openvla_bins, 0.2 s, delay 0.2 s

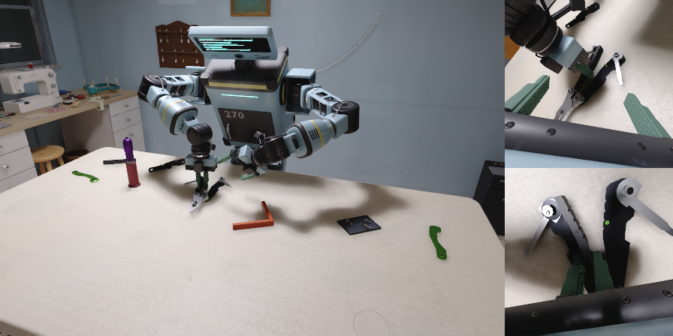R -191 69 1270, 0 92 40, 99 6 -14, 14. L -71 4 1182, -71 29 64, 68 50 53, 110. Base. Camera 601, 0 -91 -40

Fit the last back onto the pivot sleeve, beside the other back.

127 109 119 128 128 128 57 128 128 128 128 128 128 255 128 128 128
